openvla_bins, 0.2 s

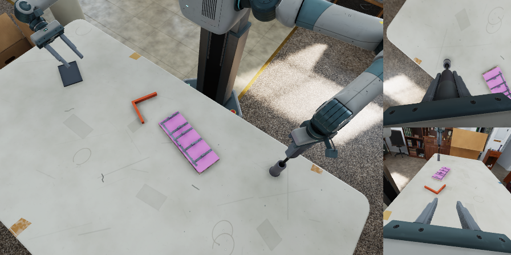R -511 -292 1095, 66 71 25, -60 70 -40, 60. L 370 87 905, -3 46 89, -97 22 -15, 37. Base. Camera 1056, 3 -47 -88

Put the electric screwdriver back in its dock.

128 128 128 128 128 128 120 128 134 141 127 128 128 1 128 128 128
